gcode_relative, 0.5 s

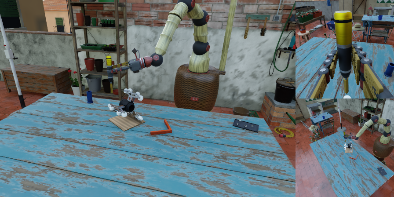R 611 -510 344, 30 -92 -24, -95 -31 1, 30. Base. Camera 1643 -18 664, -89 -22 -41, -25 97 2

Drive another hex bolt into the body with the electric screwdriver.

G91 G1 X1.3 Y-5.4 Z-45.8 A-1.4 B-0.8 C2.5 S0.1
